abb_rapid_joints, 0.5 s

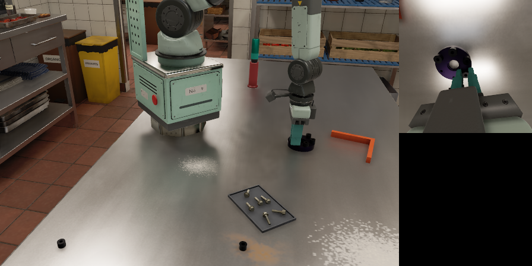R joints 51 52 -4 121 27 7 -41, 224 -344 793, 0 0 -100, -64 -77 0, 15. Camera -540 -1012 1318, 47 76 -46, 85 -53 0
MoveAbsJ [51.0,52.5,-4.1,121.1,27.1,7.4,-40.6], vmax, fine, tool0;
g_MoveTo 15.4;

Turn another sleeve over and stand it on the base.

MoveAbsJ [50.9,52.4,-4.2,121.2,27.0,7.5,-40.5], vmax, fine, tool0;
g_MoveTo 30.4;
